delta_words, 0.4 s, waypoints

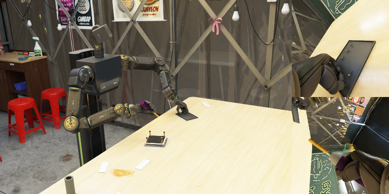R 19 651 1709, 83 36 -42, 54 -65 53, 0, tips 13 39 102, 18 43 103, 4 38 101, -10 41 103, -23 39 90. L 229 838 2109, 0 100 0, -100 0 -8, 1, tips 15 -30 89, 16 -49 90, 6 -37 60, -8 -34 54, -18 -33 49. Base. Camera 837, -1 31 95, 100 5 0

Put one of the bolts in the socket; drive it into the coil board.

R up 1 away 1 tipaway 0 open 1t505527484i498477486m500498498r500502500l501499499 L down 2 tipaway 0 close 1t500498500i500502500m500500496r500500497l500500497 B500500500
